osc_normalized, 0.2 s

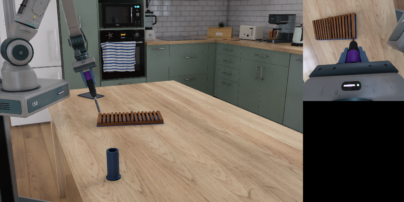R 254 272 170, 36 -16 -92, -86 -43 -27, 31. Base. Camera 990 -1156 513, -27 93 -27, 96 28 0

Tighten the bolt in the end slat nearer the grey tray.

[0.003, 0.001, 0.000, 0.000, 0.000, 0.000, 0.61, 0.000, 0.000, 0.000]
